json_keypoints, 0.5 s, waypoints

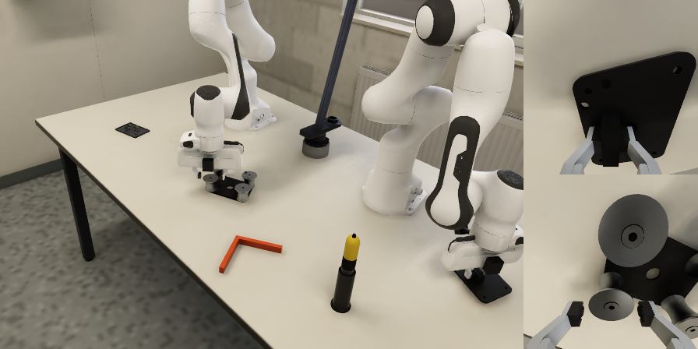R 458 -39 56, 0 0 -100, -71 70 0, 60. L 184 709 30, 0 0 -100, -87 50 0, 16. Camera 1164 945 818, -58 -62 -53, -74 67 4
{"right": {"points": [457.5, -39.7, 176.1, 486.2, -67.3, 56.0, 428.8, -11.2, 56.2]}, "left": {"points": [183.2, 708.8, 149.5, 168.1, 717.4, 29.5, 199.1, 699.7, 29.6]}}

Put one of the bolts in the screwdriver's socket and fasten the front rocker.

{"right": {"points": [458.6, -109.9, 224.1, 473.3, -123.4, 104.1, 444.5, -95.2, 104.2]}, "left": {"points": [216.1, 687.0, 240.5, 208.8, 694.1, 120.5, 223.7, 680.7, 120.4]}}
